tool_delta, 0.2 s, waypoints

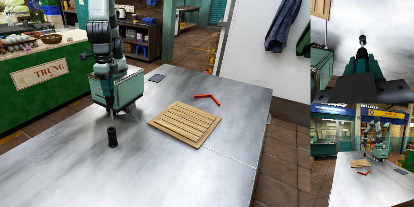R -180 355 657, 3 100 -1, -13 -1 -99, 32. Camera 649, 1 53 85, 100 -2 0

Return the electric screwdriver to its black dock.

R490504518501498500490
